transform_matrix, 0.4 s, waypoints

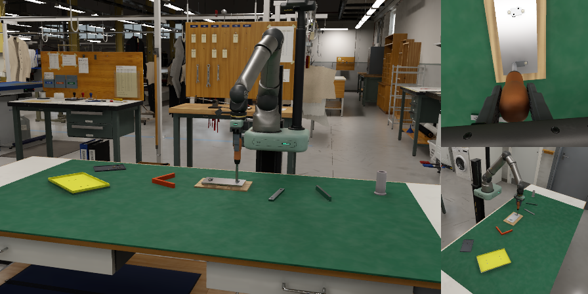R 535 -52 174, 0 0 -100, -100 0 0, 34. Base. Camera 2296 301 532, -95 -23 -20, -24 97 1
matrix: -0.001 -1.000 -0.005 0.535 -1.000 0.001 -0.004 -0.052 0.004 0.005 -1.000 0.174; gripper: 0.034
base: 0.000 0.000 0.000

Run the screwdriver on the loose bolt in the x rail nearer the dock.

matrix: -0.001 -1.000 0.004 0.535 -1.000 0.001 -0.005 -0.052 0.005 -0.004 -1.000 0.170; gripper: 0.000
